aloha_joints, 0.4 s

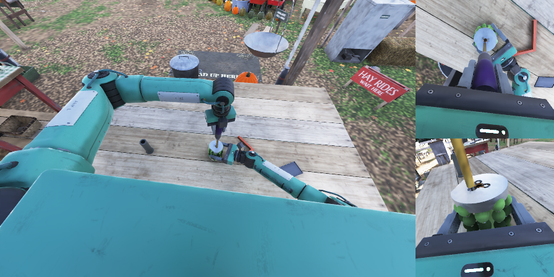R joints 20 30 -62 85 -40 26 -112, 496 12 70, 27 95 -17, 96 -27 0, 83. L joints 78 21 -89 108 -102 90 -72, 484 4 285, 1 0 -100, 35 -94 0, 34. Torso joints 774. Base. Camera 124 7 790, 52 7 -85, 12 -99 0
[1.362, 0.363, -1.550, 1.892, -1.783, 1.579, -1.253, 0.31, 0.351, 0.526, -1.074, 1.480, -0.707, 0.461, -1.963, 0.75, 0.774, 0.000, 0.000, 0.000]

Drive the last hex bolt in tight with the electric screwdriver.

[1.357, 0.363, -1.554, 1.889, -1.786, 1.575, -1.255, 0.22, 0.351, 0.525, -1.077, 1.481, -0.707, 0.461, -1.961, 0.66, 0.773, 0.000, 0.000, 0.000]
